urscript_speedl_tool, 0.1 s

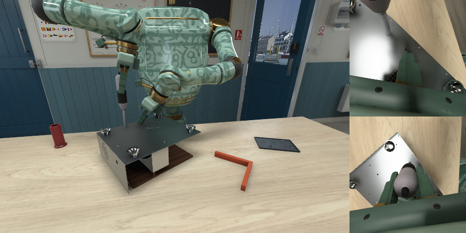R -189 108 574, -25 97 -4, -26 -3 97, 31. L -137 243 605, -57 80 17, 30 1 95, 0. Base. Camera 364, 0 35 94, 100 1 0

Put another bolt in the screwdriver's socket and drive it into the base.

speedl(in_tool([0.000, 0.000, 0.000, 0.00, 0.00, 0.00]), a=5) # right
rq_move(207) # right
speedl(in_tool([0.000, 0.000, 0.000, 0.00, 0.00, 0.00]), a=5) # left
rq_move(255) # left
set_base([0.000, 0.000, 0.00])
